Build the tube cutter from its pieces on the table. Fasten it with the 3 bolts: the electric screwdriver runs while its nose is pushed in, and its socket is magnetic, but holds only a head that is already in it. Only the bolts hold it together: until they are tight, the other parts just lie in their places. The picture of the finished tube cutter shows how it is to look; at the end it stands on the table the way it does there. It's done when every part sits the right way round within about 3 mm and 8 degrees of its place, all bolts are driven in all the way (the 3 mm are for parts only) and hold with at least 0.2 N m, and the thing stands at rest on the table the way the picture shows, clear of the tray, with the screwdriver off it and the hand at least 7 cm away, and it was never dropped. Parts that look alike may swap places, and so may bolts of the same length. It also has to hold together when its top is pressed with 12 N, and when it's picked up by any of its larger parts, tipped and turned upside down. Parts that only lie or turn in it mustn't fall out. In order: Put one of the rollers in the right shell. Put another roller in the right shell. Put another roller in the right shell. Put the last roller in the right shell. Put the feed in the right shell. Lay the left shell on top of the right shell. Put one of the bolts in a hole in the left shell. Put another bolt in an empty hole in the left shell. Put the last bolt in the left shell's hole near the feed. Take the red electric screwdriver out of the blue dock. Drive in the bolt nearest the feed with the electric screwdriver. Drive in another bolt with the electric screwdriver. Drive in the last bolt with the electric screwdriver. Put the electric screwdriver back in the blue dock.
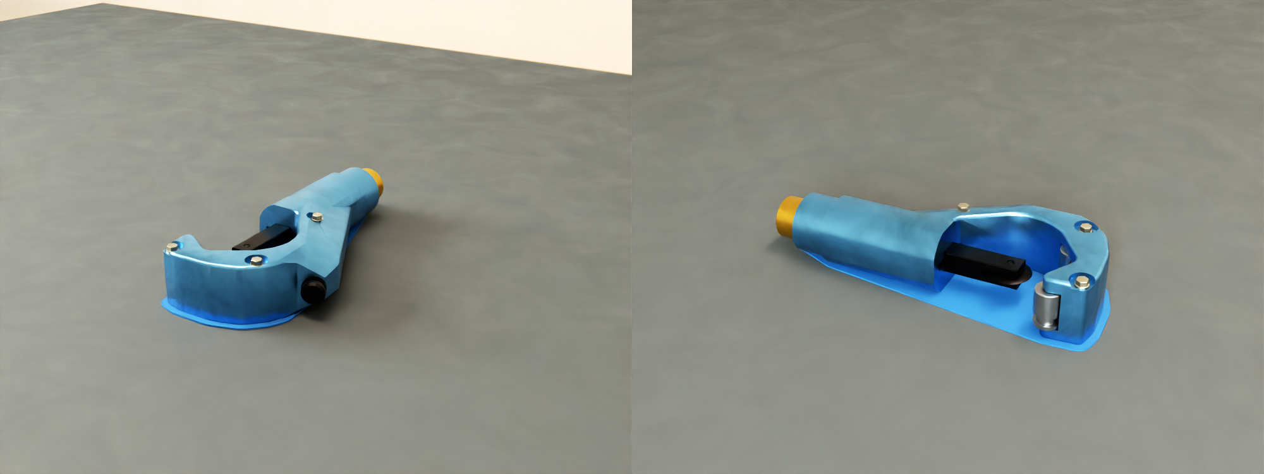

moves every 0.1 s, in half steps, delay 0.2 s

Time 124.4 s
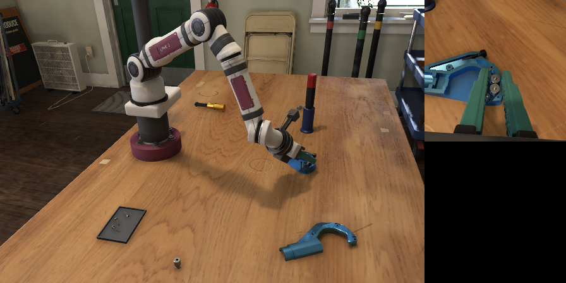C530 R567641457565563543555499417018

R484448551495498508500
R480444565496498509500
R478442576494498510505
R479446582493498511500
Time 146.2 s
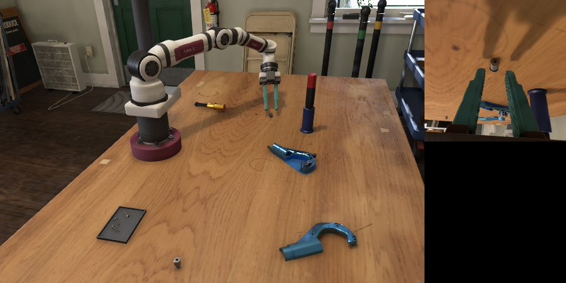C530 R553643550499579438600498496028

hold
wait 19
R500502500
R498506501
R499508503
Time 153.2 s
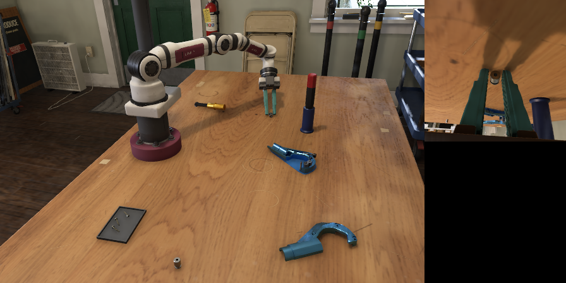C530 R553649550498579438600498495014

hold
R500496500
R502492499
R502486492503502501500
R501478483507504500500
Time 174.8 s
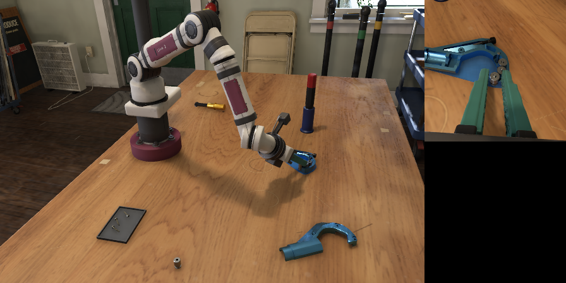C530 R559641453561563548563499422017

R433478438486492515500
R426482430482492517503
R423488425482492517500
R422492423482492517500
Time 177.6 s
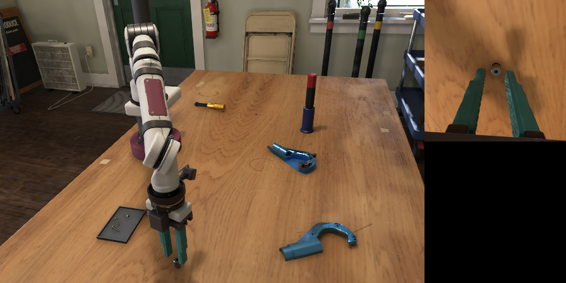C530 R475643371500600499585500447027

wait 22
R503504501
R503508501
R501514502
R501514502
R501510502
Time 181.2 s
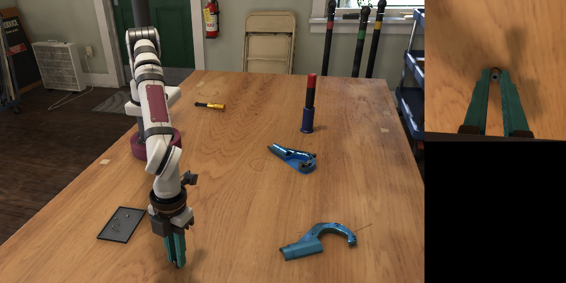C530 R475647371500600499585500447014

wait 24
R500496500
R503492501
R510484508
R517476518
R532470530
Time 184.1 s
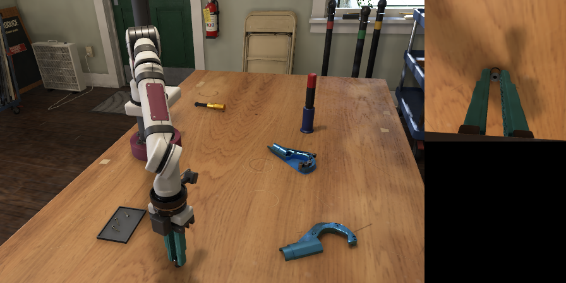C530 R476646371500600499585500447014

R549466543500498500500
R560466555
R568468564502498499500
R570474568
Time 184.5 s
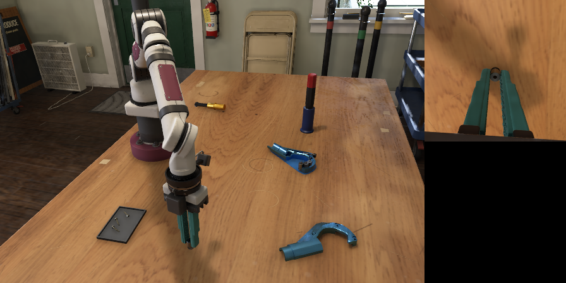C530 R484639379500600497585499447014

R571478569502498499500
R572480571503496501500
R573484573
R575488572503498498500
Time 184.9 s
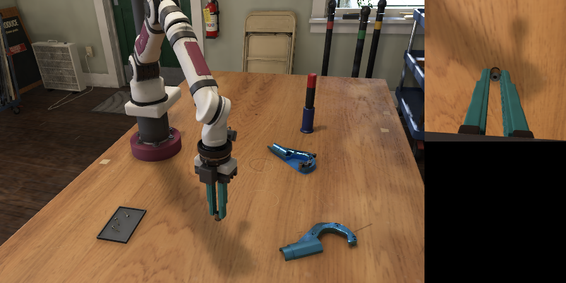C530 R500633393500600497586499449014

R575488572503498498500
R573490573502496499500
R572492571
R574494570502498499500
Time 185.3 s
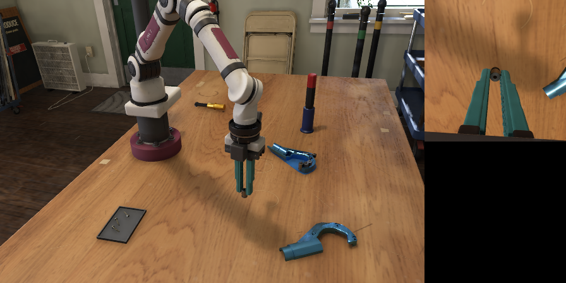C530 R516630409499600498587499450014

R576494569
R577496571503498498500
R575498572503496498500
R575500572
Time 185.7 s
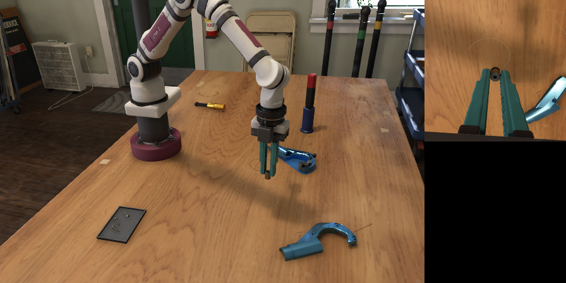C530 R532629424499600498588500452014

R577502571501498497500
R576506569501496497500
R574510570
R570516568502498499500
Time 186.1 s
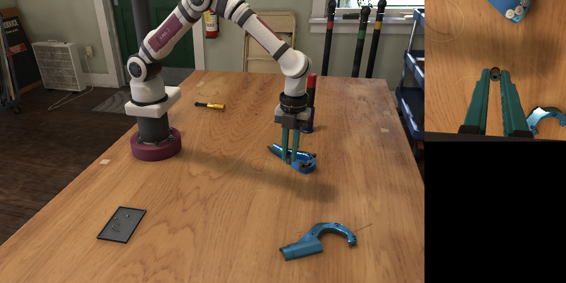C530 R549629440500600498589499454014

R567520565
R556524555501498497500
R542524540
R526520524
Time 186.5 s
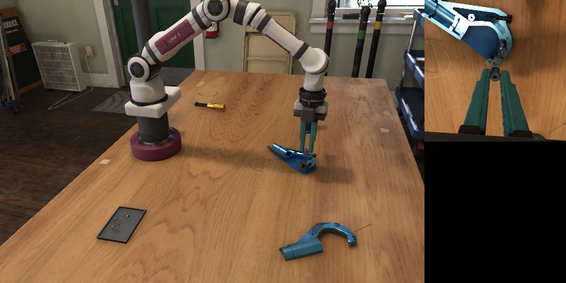C530 R563633454499600498589500455014

R514514512
R505510504
R503504501
R502500499
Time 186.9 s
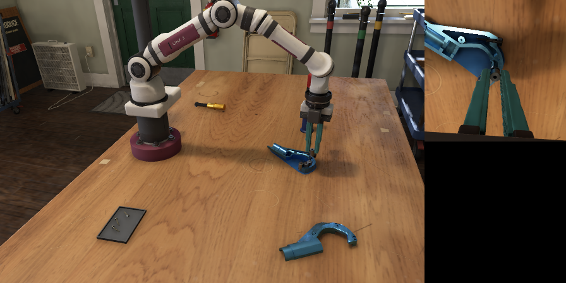C530 R568637458500600499590499456014

hold
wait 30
R498502501
R497506502
R495506503499498503500
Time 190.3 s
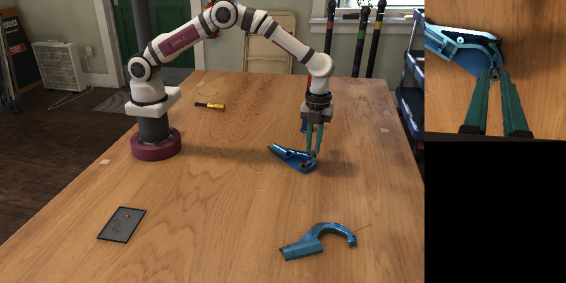C530 R569637458501600499590499456014

R496506505
R499508503
R500508500
R499506498
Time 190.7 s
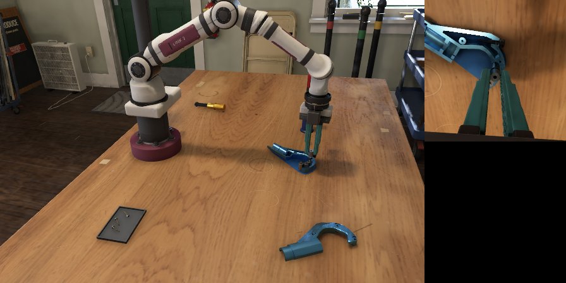C530 R568638459500600498590500457014

R499506498
R500508500
R500510500
R500510500
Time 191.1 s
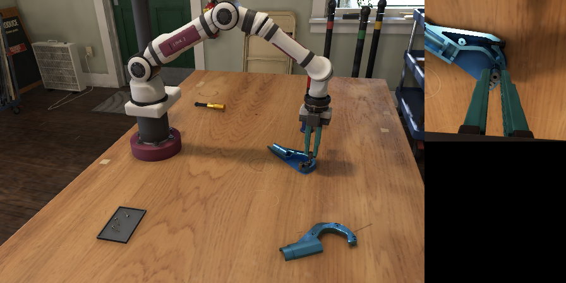C530 R568639459499600499590500457014

R500508500
R500508500
R500508500
R500510500
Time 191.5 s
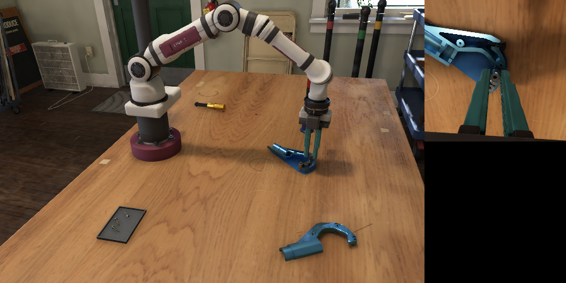C530 R568642459500600498590500457014

R500510500
R500508500
R500508500
R500506500
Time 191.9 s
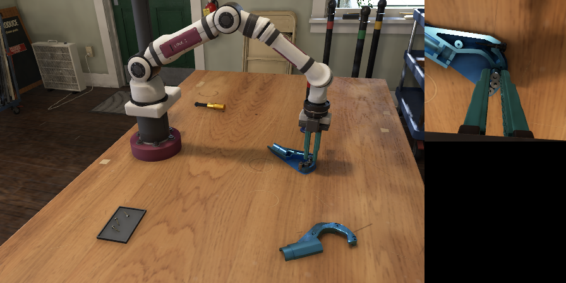C530 R568644459499600498590500457014

hold
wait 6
R500500500500500500514
R500500500500500500504
hold
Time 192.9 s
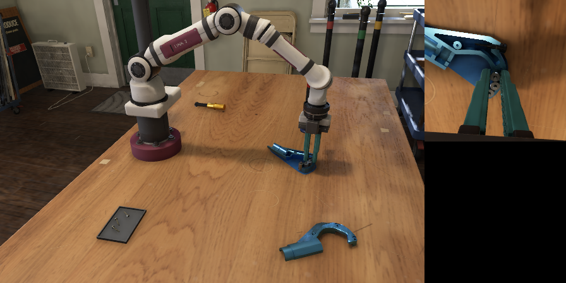C530 R568645459500600498590500457014

hold
hold
hold
hold
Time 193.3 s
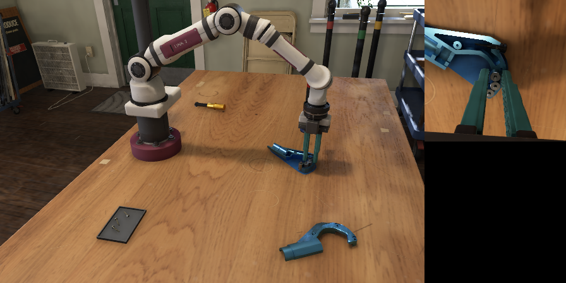C530 R568645459500600498590500457018

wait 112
R500498500
R500494500
R498486508500498500500
R493480520500494500500
R488476539500486500500
R484472559500478500505
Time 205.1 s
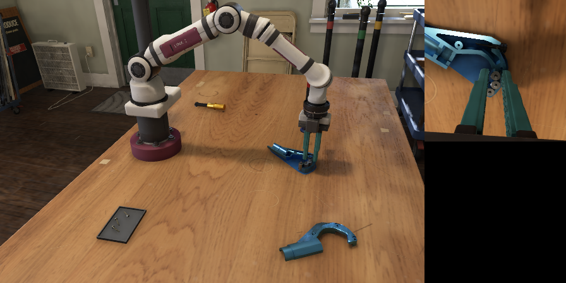C530 R568643460500600498590500457018

R476472577500472500500
R470474590501468502503
R465478598501464502500
R462482597503464501500
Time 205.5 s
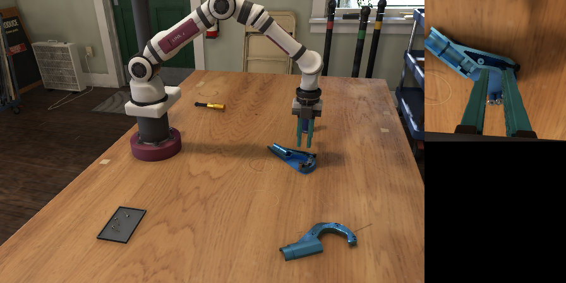C530 R564638472501600498596499471021

R458484597503464501500
R453486597502462503503
R452490596502462503500
R451494594503464501505
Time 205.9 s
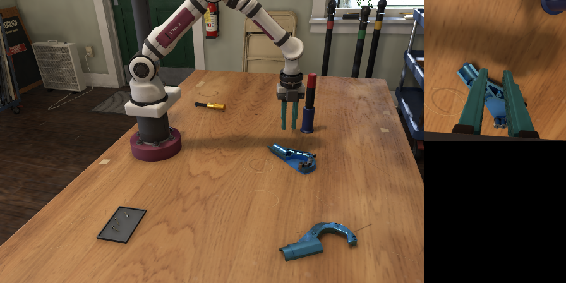C530 R556633493502600498600498498021

R447496594503464501500
R443496592502462503500
R440496587502462503500
R437498586503462501500
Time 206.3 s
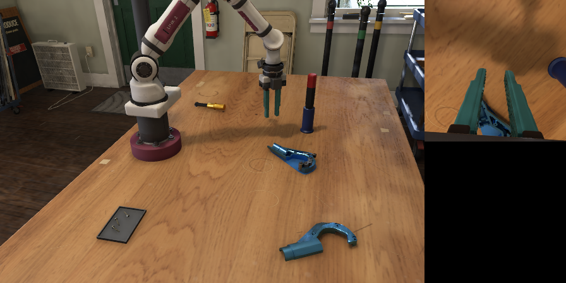C530 R545632513502600498597498526026

R438498583503462501500
R434498581502462503504
R432500577502464503500
R429502577504462502505
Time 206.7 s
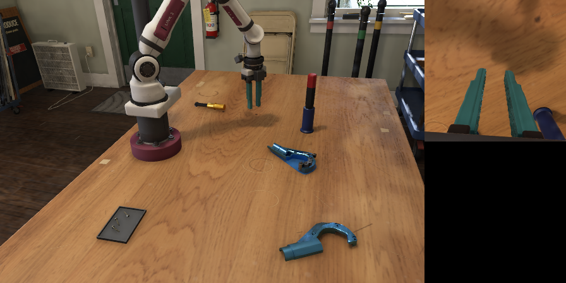C530 R532631532503600499585499553026

R430504574504462502500
R430506570501462502500
R428508566501462502500
R428510563502464503500
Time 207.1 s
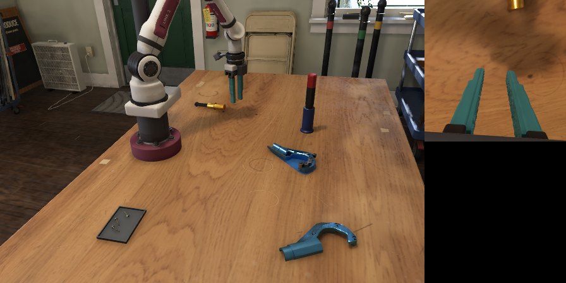C530 R518631549502600500567499574031

R426516560502464503500
R425520558502462503504
R430520551504464502500
R439520543503470501500
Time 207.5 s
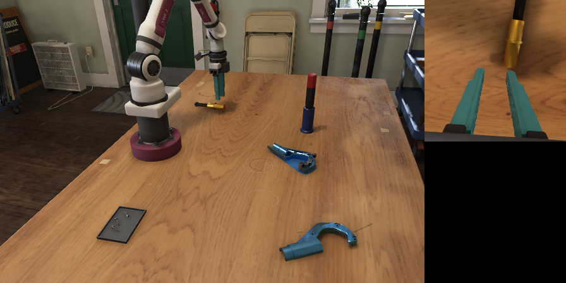C530 R502633563502600499544500590031

R455516534501478502497
R468512524502484503500
R482506513
hold
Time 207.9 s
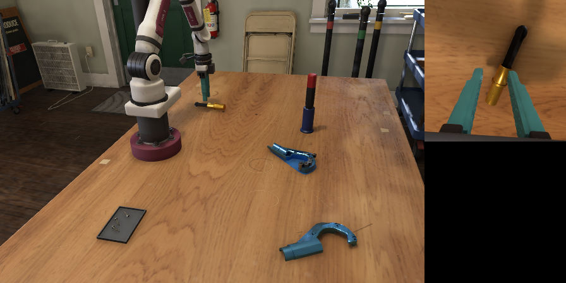C530 R489638572502600500522499597035

hold
R500502500500500500500
hold
hold
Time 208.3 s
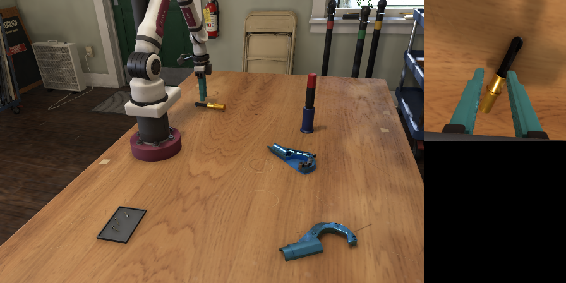C530 R487638574501600501519499598032

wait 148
R500498500
R503496501498504501500
R507496500497508499500
R512498500495514499500
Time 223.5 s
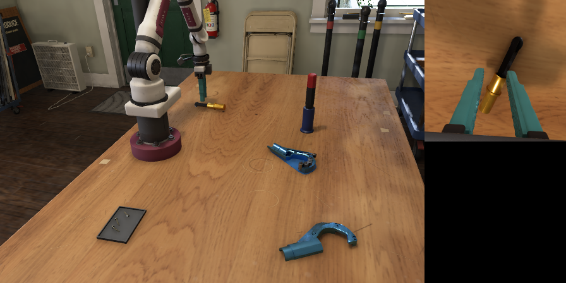C530 R487638574501600501519499598032

R516498500492518498500
R521502499492524498500
R523506500492526498500
R521512499492524498500
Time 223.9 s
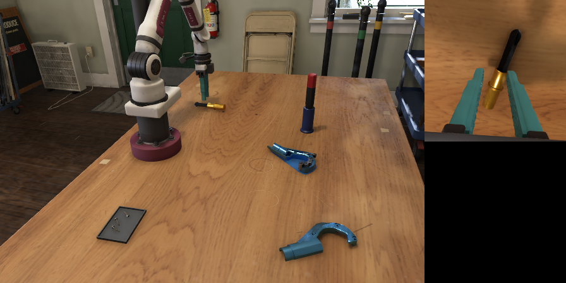C530 R489638574502600497529503596032

R518514499492520498500
R513512499495514499500
R507508500496510498500
hold
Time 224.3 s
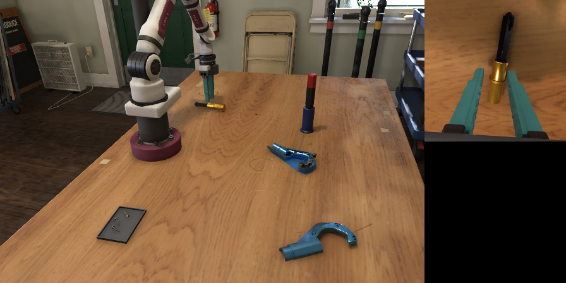C530 R494640573502599490545508589032

hold
R500500500
hold
hold
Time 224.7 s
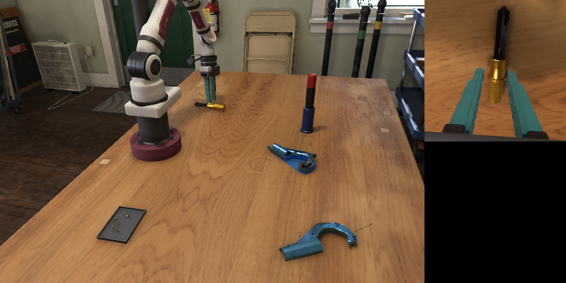C530 R495641573502599488549509587032

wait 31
R500504500
R500506500
R501512502
R501518502
R500520500
R500518500
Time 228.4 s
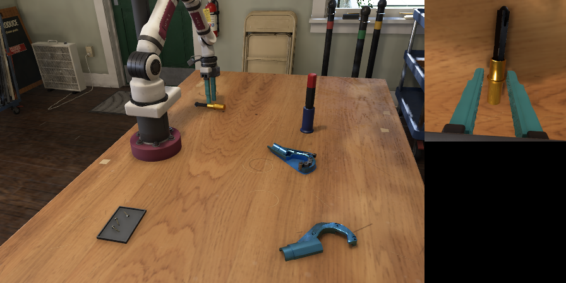C530 R495643574502599488549509587032

R500514500
R500508500
R500504500
hold
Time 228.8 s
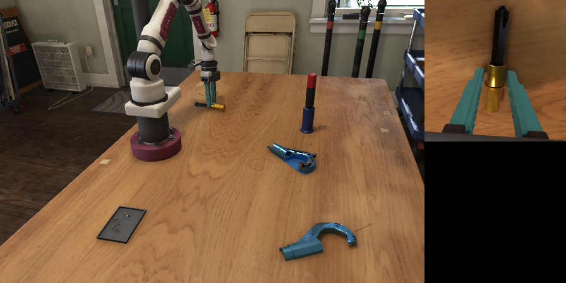C530 R495646574502599488549509586032

hold
R500500500501500502469
hold
hold
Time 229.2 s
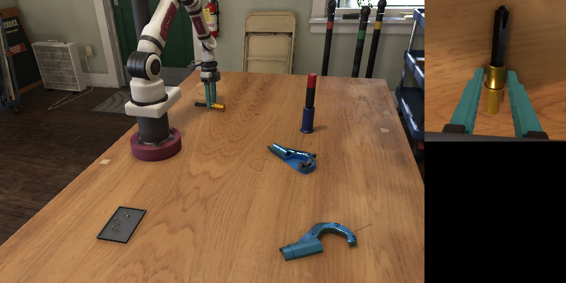C530 R495647574502599488549509587032

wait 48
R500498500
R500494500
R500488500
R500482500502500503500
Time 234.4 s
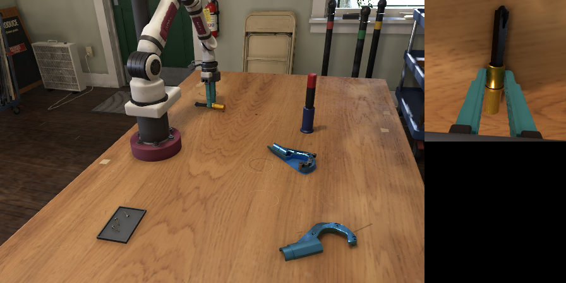C530 R495647574501599489549509587024

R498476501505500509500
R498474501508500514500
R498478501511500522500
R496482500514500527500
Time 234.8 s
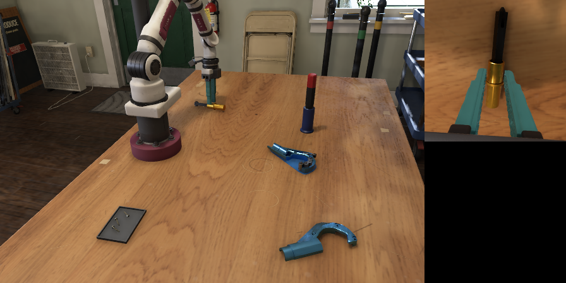C530 R495643574497600492549509587024

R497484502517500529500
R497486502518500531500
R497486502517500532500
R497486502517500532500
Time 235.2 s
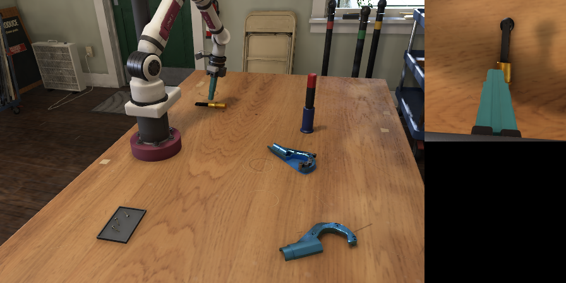C530 R494639574477597503547509588000

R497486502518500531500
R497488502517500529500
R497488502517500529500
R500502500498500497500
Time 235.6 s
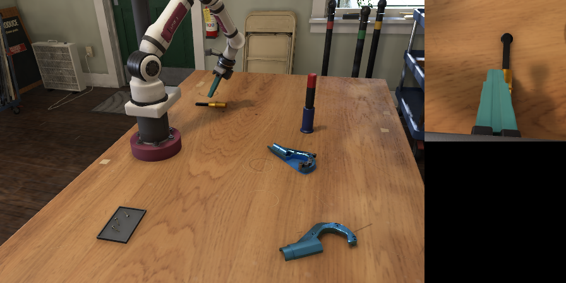C530 R493636574455588515545508589000

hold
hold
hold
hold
